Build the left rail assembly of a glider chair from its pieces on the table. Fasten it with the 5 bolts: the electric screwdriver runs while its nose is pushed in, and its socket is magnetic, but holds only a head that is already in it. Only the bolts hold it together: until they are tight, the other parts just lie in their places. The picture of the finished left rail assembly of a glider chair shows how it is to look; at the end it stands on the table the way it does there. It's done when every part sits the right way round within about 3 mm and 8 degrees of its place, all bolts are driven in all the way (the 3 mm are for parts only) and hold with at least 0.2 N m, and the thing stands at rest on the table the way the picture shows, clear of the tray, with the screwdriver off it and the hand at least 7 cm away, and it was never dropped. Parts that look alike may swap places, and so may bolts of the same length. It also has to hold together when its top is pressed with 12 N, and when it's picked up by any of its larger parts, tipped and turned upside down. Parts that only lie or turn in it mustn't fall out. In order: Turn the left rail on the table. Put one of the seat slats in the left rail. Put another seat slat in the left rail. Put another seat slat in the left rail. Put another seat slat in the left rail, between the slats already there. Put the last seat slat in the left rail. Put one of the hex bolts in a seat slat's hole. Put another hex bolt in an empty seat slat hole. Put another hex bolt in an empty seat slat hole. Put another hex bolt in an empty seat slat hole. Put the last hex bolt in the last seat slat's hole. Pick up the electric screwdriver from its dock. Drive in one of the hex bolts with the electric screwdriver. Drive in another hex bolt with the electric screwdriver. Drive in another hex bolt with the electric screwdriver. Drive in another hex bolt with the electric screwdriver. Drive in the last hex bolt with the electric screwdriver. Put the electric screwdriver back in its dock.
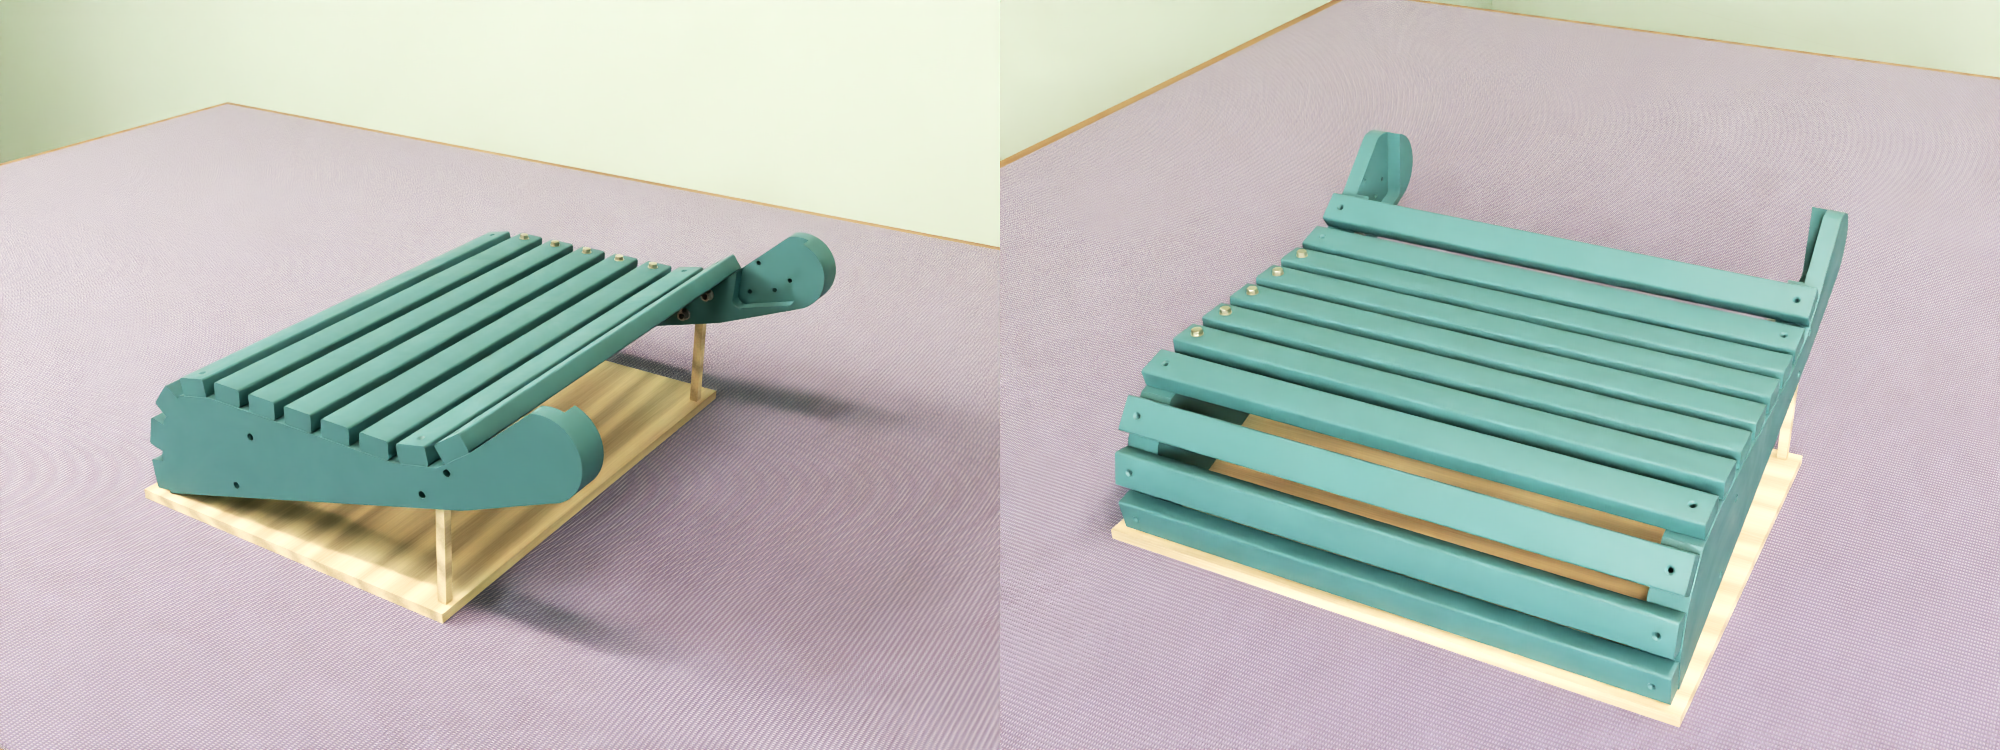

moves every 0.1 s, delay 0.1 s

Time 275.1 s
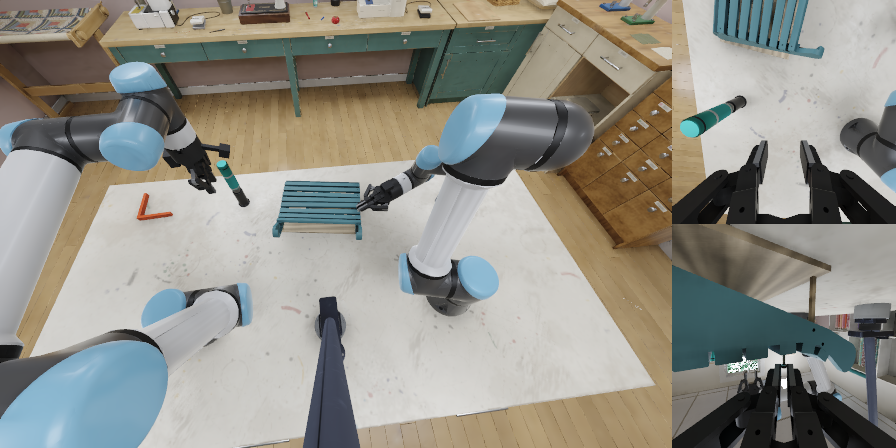C560 R521682371413517454547501412006 L408632358500600500520500402037

R500503499
hold
R500501499
R500501499
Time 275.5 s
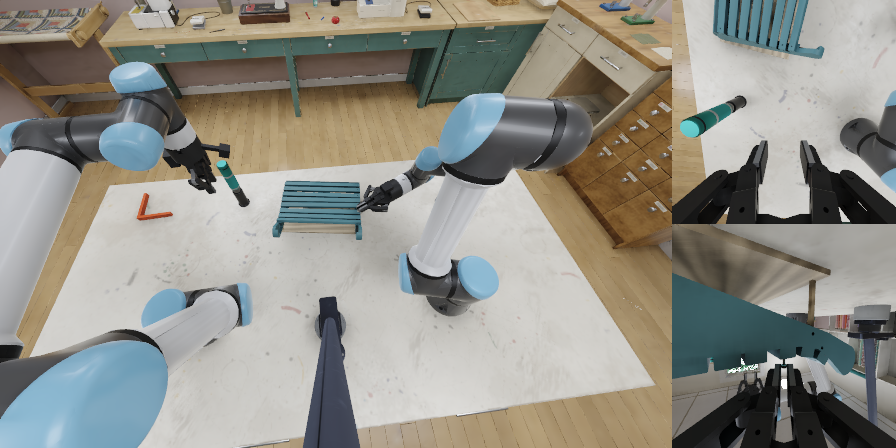C560 R521683371413517454547501412006 L408632358500600500520500402037

R500502499
R500502500
R500502500
R500502500
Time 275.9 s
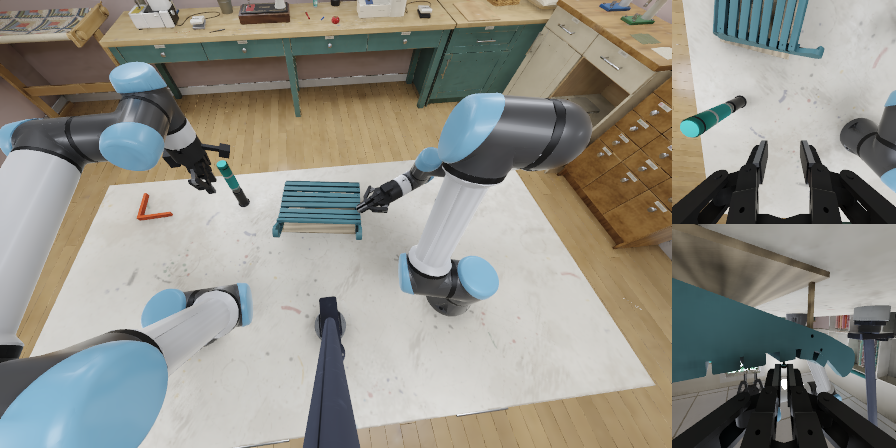C560 R521684371413517454547501412006 L408632358500600500520500402037

hold
hold
hold
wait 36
R500501500500500500514
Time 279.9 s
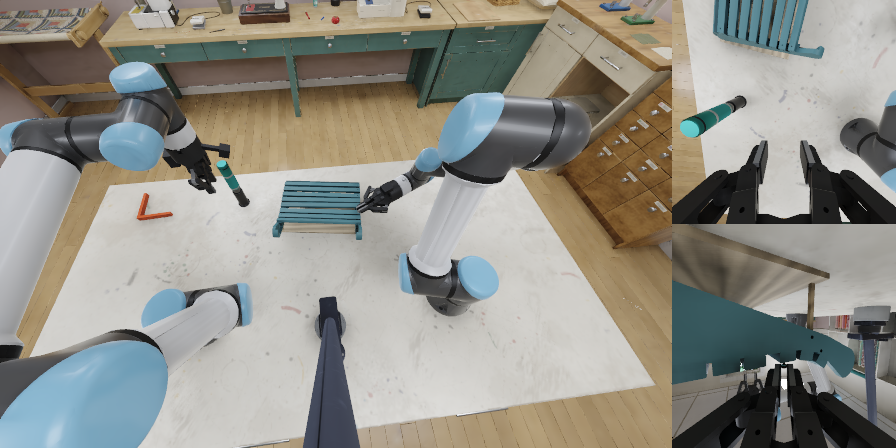C560 R521684371413516454547501412006 L408632358500600500520500402037

R500501500500500500506
hold
hold
hold
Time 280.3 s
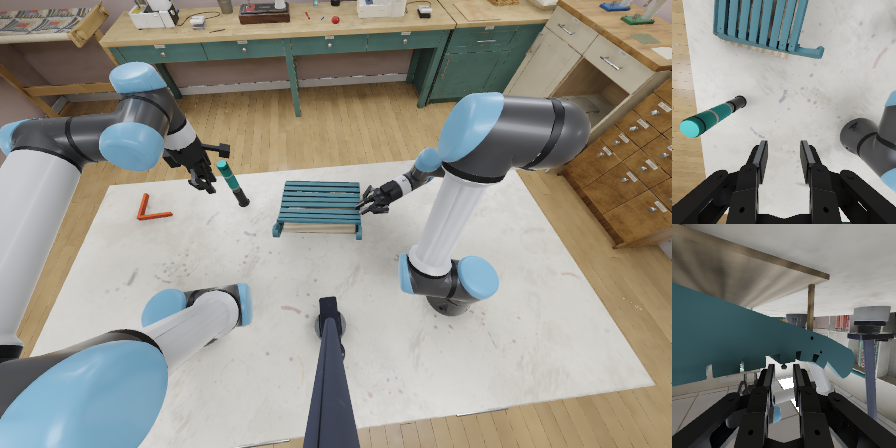C560 R521684371413516454547501412020 L408632358500600500520500402037

hold
hold
hold
R501499501
R506492503
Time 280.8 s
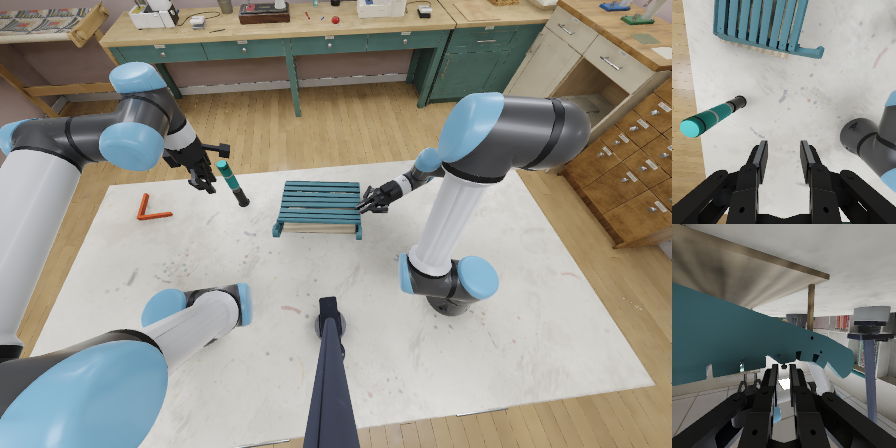C560 R521684371413516454547501412012 L408632358500600500520500402037

R514485506502500500500
R527488508510498498500
R539495509518497495505
R547502509524495494500
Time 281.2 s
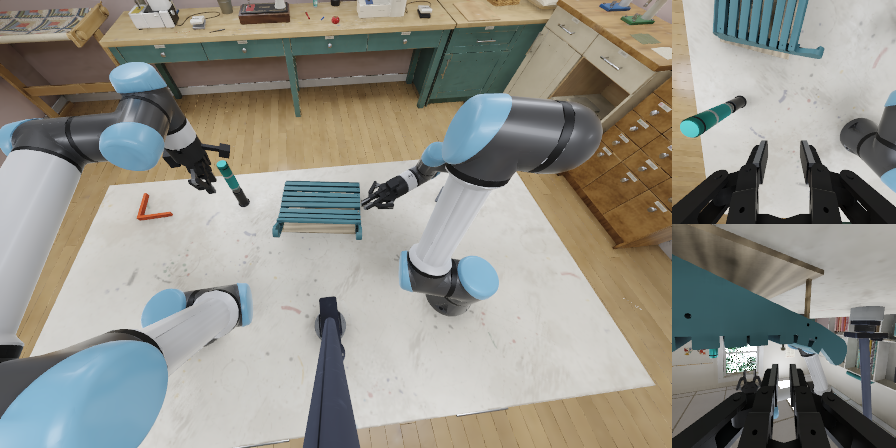C560 R528680373413521455547506412012 L408632358500600500520500402037

R550508509528492493500
R550510510528490492500
R551510510528489490500
R550510510528487490500
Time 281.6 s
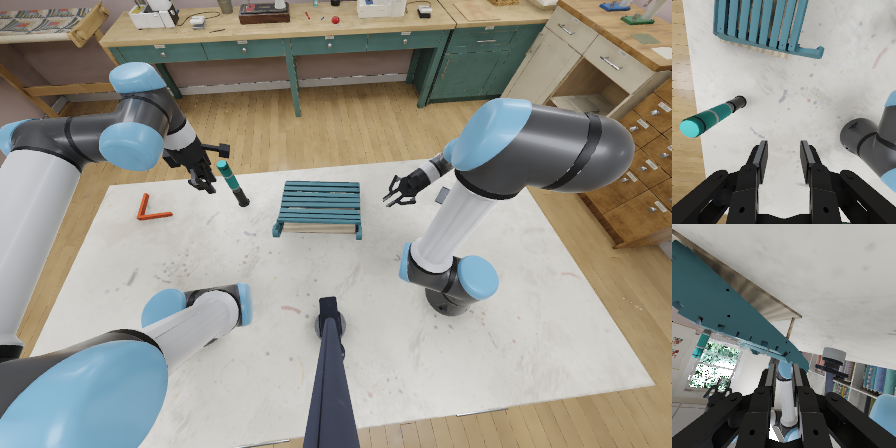C560 R550682377421546460557534425017 L408632358500600500520500402037

R550509510527486490500
R551509510526484489500
R551509510525483488504
R551509510523482487500
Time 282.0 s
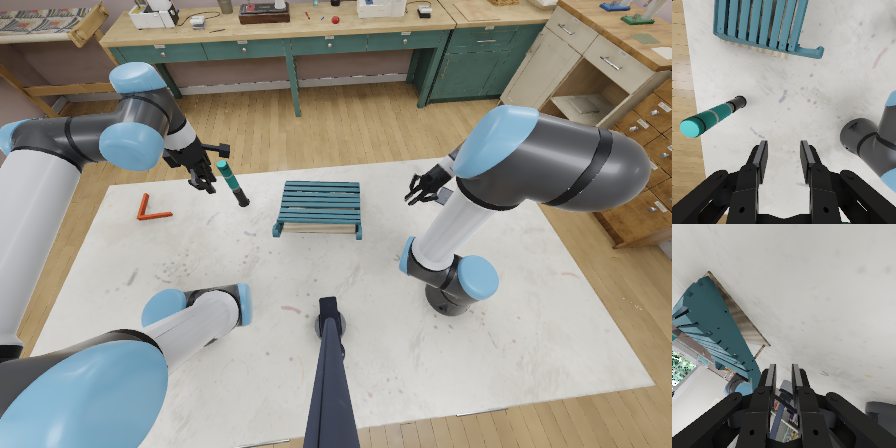C560 R572686381436571470575549456017 L408632358500600500520500402037

R552508509522481486500
R552509510521480486500
R552510511520479485500
R551510511519479484500
